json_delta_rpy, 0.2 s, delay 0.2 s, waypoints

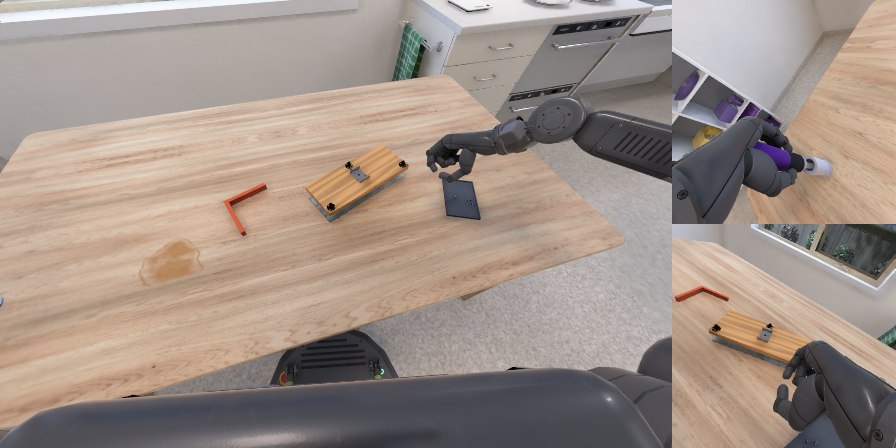R 481 -269 156, -13 28 -95, 87 49 2, 2, tips 17 35 106, 18 59 107, 6 43 74, -10 40 66, -22 39 60. L 271 789 204, -4 -9 -100, -19 -98 10, 23, tips 15 -27 124, 24 -65 125, 6 -65 125, -10 -42 56, -22 -42 51. Base. Head -3 53. Camera 107 -3 554, 53 -4 -85, -6 -100 1

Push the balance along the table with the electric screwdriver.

{"right": {"position": {"x": -0.6, "y": 0.2, "z": 0.2}, "rotation": {"roll": 0.2, "pitch": 0.3, "yaw": -0.2}, "grip": 0.01, "thumb": {"thumb_x": 0.1, "thumb_y": 0.0, "thumb_z": 0.0}, "index": {"index_x": -0.1, "index_y": 0.2, "index_z": 0.0}, "middle": {"middle_x": -0.1, "middle_y": 0.0, "middle_z": 0.1}, "ring": {"ring_x": 0.0, "ring_y": 0.4, "ring_z": -1.7}, "little": {"little_x": 0.2, "little_y": 0.0, "little_z": -1.3}}, "left": {"position": {"x": -0.5, "y": 1.0, "z": 58.5}, "rotation": {"roll": -0.5, "pitch": -0.4, "yaw": 0.5}, "grip": 0.09, "thumb": {"thumb_x": 2.3, "thumb_y": -23.2, "thumb_z": -7.2}, "index": {"index_x": -2.1, "index_y": 13.1, "index_z": -4.1}, "middle": {"middle_x": 0.4, "middle_y": 12.2, "middle_z": -4.3}, "ring": {"ring_x": 0.0, "ring_y": -0.4, "ring_z": -0.6}, "little": {"little_x": 0.5, "little_y": 0.4, "little_z": 0.4}}, "base": {"forward": -0.1, "left": -0.1, "turn_left": 0.0}}
